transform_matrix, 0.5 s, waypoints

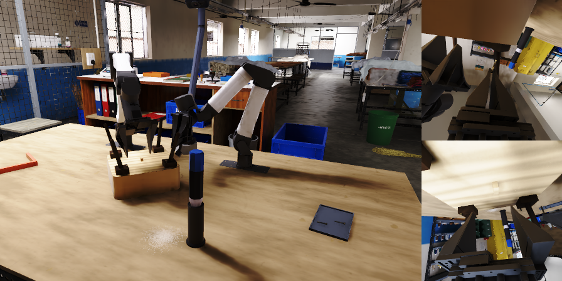R 380 21 882, 37 48 -79, -78 62 1, 74. L 310 116 898, 98 17 -8, -17 98 -10, 6. Camera 1135 604 1220, -88 -37 -30, -39 92 2
right matrix: -0.501 -0.781 0.372 0.380 -0.616 0.624 0.481 0.021 -0.608 0.012 -0.794 0.882; gripper: 0.074
left matrix: -0.060 -0.175 0.983 0.310 -0.113 0.979 0.167 0.116 -0.992 -0.101 -0.078 0.898; gripper: 0.006

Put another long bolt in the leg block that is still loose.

right matrix: -0.501 -0.781 0.373 0.381 -0.615 0.625 0.481 0.021 -0.609 0.012 -0.793 0.882
left matrix: -0.060 -0.175 0.983 0.317 -0.113 0.979 0.167 0.118 -0.992 -0.101 -0.078 0.888; gripper: 0.000
